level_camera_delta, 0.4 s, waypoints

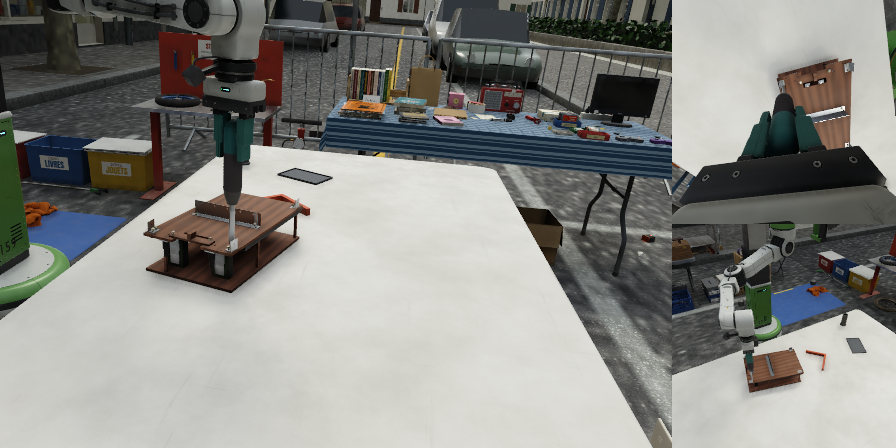R -162 243 937, -2 100 0, -91 -2 42, 32. Base. Camera 1266, 2 36 93, 100 -7 0

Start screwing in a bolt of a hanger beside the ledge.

R495498500501500497468 B500500500
